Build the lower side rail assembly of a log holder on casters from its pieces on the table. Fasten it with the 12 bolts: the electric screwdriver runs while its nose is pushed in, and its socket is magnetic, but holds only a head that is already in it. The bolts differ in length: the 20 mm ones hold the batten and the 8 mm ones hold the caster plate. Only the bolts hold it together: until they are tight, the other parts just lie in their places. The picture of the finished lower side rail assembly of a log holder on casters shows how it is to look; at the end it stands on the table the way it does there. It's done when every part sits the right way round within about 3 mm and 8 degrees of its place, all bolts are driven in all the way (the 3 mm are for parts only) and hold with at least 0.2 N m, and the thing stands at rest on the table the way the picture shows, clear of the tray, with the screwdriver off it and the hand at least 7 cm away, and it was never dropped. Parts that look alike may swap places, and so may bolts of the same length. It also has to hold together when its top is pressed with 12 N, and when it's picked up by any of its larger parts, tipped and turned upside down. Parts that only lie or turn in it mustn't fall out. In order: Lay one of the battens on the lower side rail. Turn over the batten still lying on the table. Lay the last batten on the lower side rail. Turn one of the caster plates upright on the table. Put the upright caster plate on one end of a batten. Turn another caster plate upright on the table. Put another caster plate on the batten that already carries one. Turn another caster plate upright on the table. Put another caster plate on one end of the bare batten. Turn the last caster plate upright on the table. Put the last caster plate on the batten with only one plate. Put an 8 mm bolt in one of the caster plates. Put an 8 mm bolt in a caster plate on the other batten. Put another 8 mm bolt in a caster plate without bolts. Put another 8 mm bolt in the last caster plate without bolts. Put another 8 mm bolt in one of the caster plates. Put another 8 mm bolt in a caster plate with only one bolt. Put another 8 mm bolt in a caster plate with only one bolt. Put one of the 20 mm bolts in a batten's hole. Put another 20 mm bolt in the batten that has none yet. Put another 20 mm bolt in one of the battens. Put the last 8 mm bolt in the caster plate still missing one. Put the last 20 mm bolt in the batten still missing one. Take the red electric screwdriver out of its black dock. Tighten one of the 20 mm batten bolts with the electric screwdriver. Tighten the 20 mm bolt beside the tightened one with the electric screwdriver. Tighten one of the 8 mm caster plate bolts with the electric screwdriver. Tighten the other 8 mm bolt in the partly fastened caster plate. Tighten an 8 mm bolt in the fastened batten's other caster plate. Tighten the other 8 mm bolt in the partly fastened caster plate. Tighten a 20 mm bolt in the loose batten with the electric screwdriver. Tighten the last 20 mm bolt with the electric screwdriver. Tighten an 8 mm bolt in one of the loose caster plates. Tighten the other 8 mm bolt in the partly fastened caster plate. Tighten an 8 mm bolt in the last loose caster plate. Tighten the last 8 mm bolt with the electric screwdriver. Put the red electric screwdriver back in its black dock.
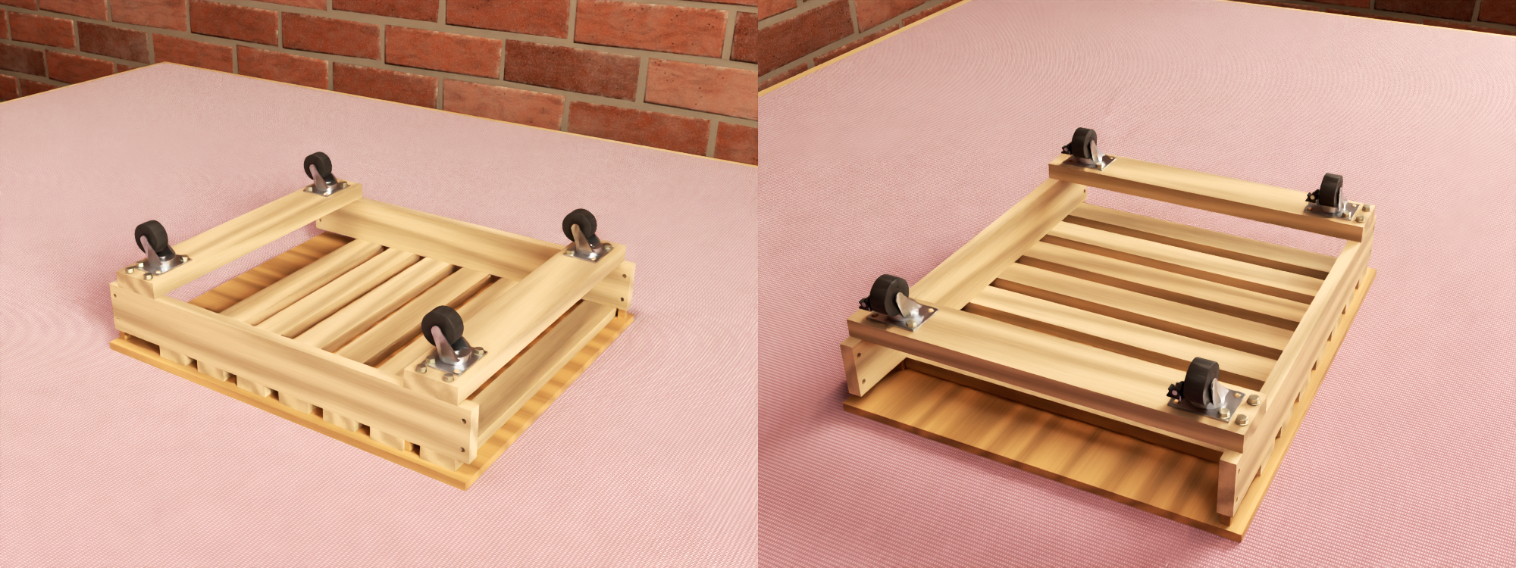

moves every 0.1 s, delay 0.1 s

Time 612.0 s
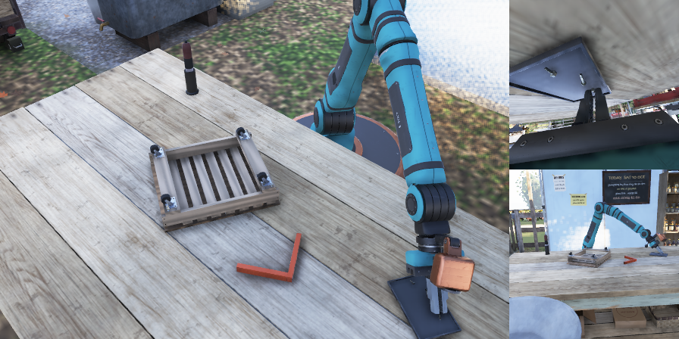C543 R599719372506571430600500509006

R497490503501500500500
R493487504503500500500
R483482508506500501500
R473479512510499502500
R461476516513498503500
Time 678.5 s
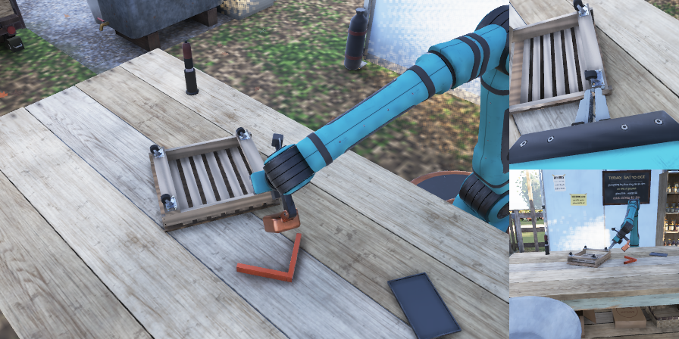C543 R508700451482578560595498530006

R500501505
R500501504
hold
R501501501
hold
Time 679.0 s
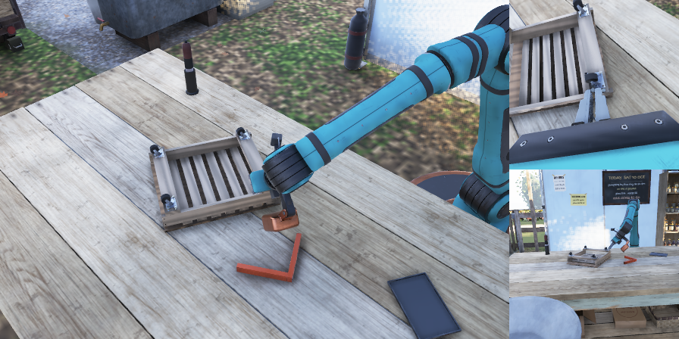C543 R507701452483578560595498530006

hold
R501499500
hold
hold
R501499500
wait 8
R501499500
R501500500
hold
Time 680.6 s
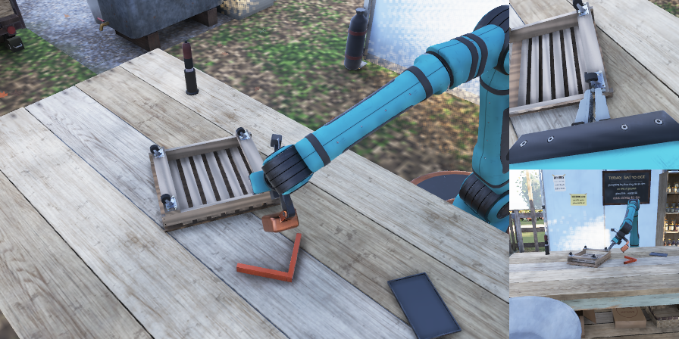C543 R507701452483578560595498530006

R502501500
hold
R502501500
hold
R501501500
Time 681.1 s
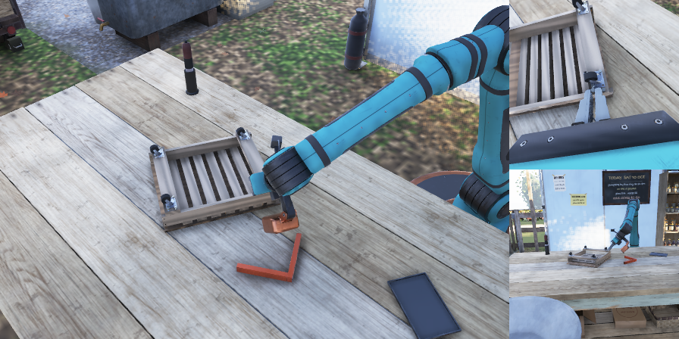C543 R507702452482578560595498530006

hold
hold
hold
R501499500
R501500500
hold
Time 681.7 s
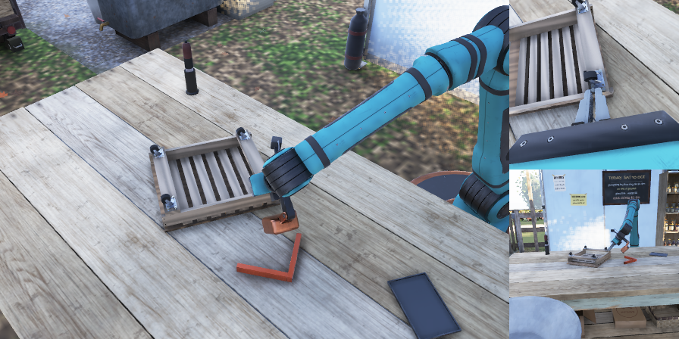C543 R507703452483578560595498530006

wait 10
R501499500
R501500500
R502501500
R502501500500500500504
hold
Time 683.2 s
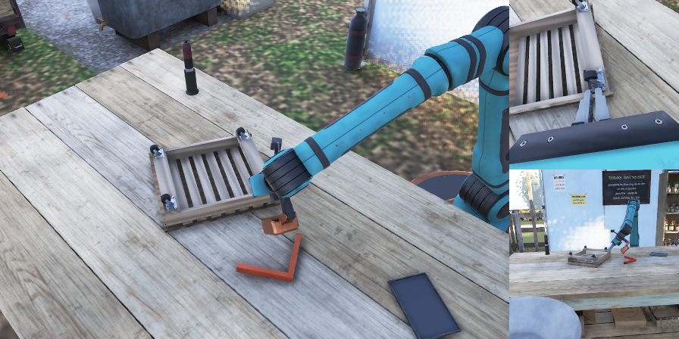C543 R507704452483578560595498530008

hold
R501498500
R501496499
R502493497
R503491496
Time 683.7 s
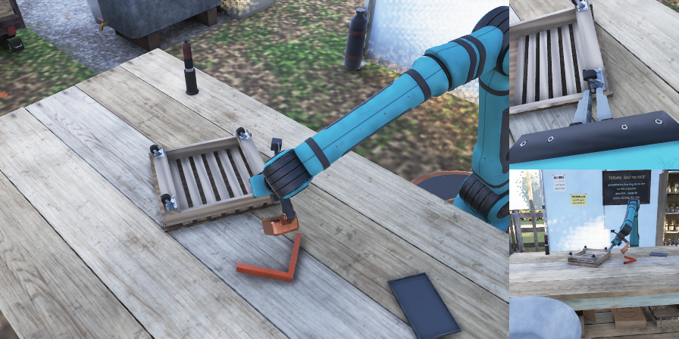C543 R507704452483578560595498530010

R503490495
R503491496
R502494497
hold
hold
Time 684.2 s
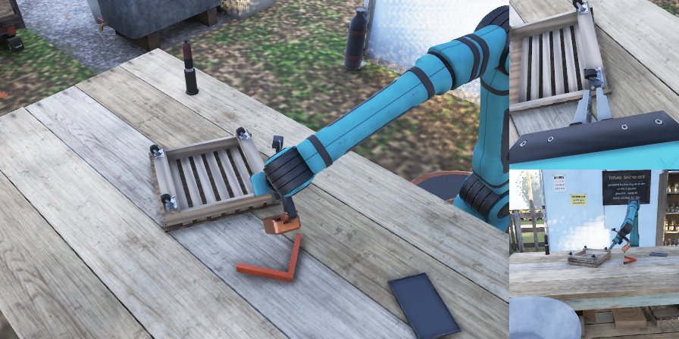C543 R508701450483578560595498530010

hold
hold
hold
hold
hold
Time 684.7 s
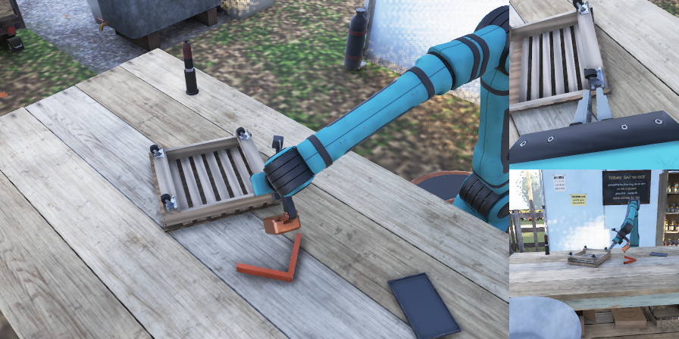C543 R508701450483578560595498530010

hold
hold
hold
hold
hold
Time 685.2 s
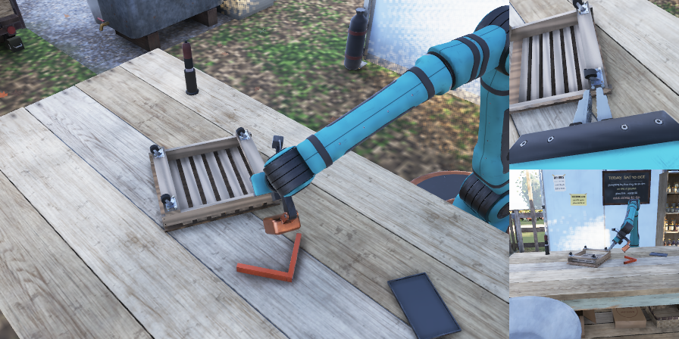C543 R508701450483578560595498530010

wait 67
R501497500
R501495500
R502491500
R502488500
R501484500
R500480500
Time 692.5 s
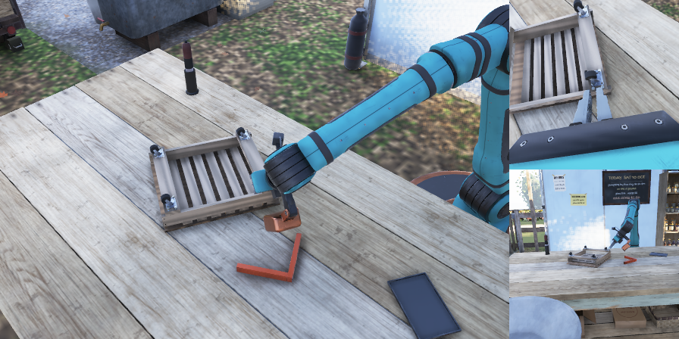C543 R508697450483578560595498530010

R500479500
R501481501
R501487501
hold
hold
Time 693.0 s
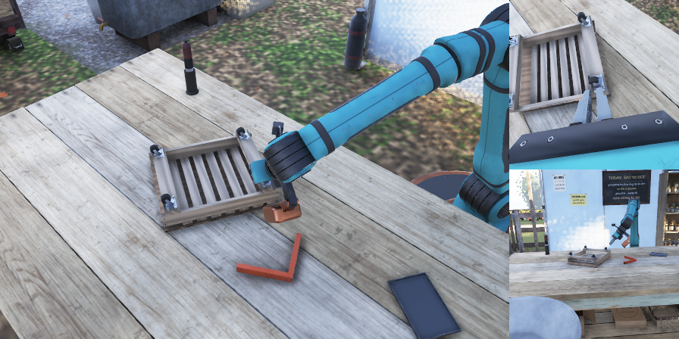C543 R508691450483578560595498530010

hold
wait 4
B500495500
B500484500
B500470500
B500457500
